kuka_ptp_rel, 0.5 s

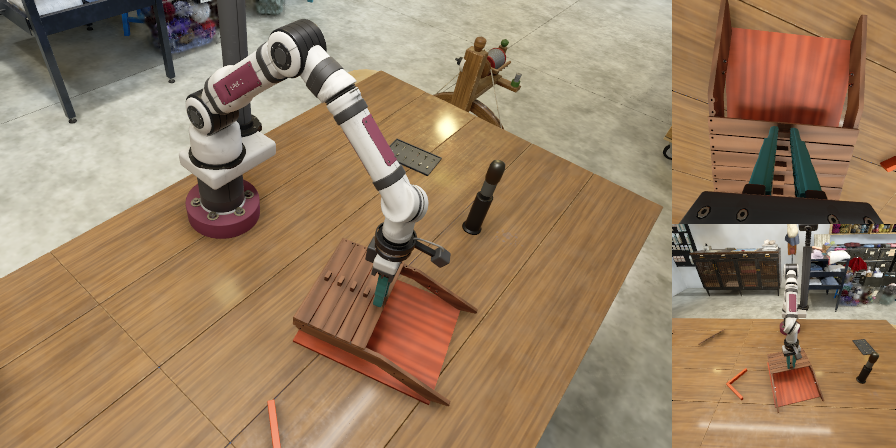R joints -2 41 91 -15 56 150, 450 13 91, 0 0 -100, 28 -96 0, 17. Camera 682 -484 829, -41 56 -72, 75 65 8

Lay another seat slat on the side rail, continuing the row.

PTP_REL {A1 0.04, A2 0.07, A3 0.25, A4 0.17, A5 -0.34, A6 0.02}
GRIP(33.8)
